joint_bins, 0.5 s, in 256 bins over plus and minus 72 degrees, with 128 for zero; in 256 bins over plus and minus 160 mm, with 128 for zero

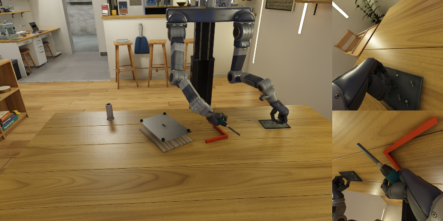R joints 0 44 -22 36 -118 100 -112, 459 30 86, -57 82 -3, -1 -4 -100, 0, tips 35 63 103, 20 37 69, 5 36 69, -9 31 66, -21 29 65. L joints 17 0 -2 93 -21 -63 37, 442 353 11, 0 0 -100, -68 -73 0, 0, tips 18 -40 106, 19 -53 108, 6 -44 64, -10 -42 57, -21 -41 52. Torso joints 620. Base. Camera 1568 -333 677, -90 3 -44, 4 100 -2

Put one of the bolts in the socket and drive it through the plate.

128 128 128 128 128 128 128 0 128 128 128 128 128 128 128 128 128 128 128 128 128 128 128 97 152 109 104 108 72 219 1 128 128 128 128 128 128 128 128 128 128 128 128 128 128 128 128 128 128 128
